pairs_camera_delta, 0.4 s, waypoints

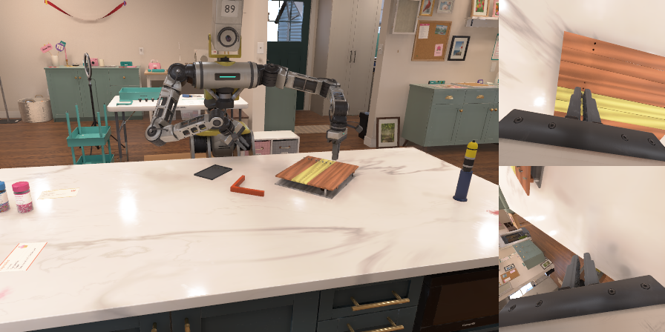R -21 -92 1665, 57 54 62, -60 79 -13, 9. L 369 -39 1550, -2 94 34, -55 27 -79, 6. Base. Camera 559, 2 -94 -34

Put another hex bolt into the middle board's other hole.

R: position x=-33 y=+7 z=+3 rotation rx=+9.6 ry=+17.8 rz=+31.5 grip=+1 | L: position x=+3 y=+4 z=+1 rotation rx=-0.2 ry=-0.2 rz=-0.3 grip=-6 | base forward=+0 left=+0 turn_left=+0.0
